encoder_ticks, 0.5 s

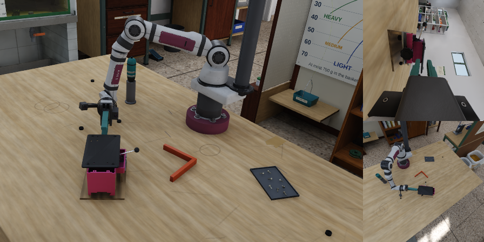R joints 39 71 96 51 111 67, 443 -48 97, 59 81 0, 0 0 100, 18. Camera 973 785 699, -63 -60 -49, -72 68 9
2494,2851,3146,2631,3306,2811,18

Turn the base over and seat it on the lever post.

2447,2850,3146,2685,3290,2818,18
